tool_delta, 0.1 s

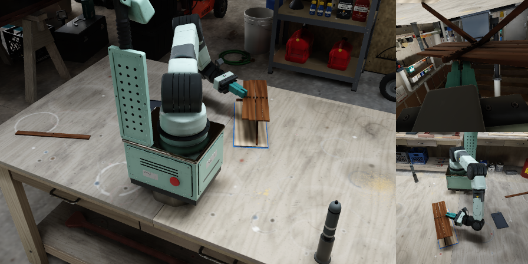R 172 860 1467, 69 14 -71, 72 1 69, 6. Camera 1003, -1 58 81, 100 1 0

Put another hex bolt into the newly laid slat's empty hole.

R500500500500500500494
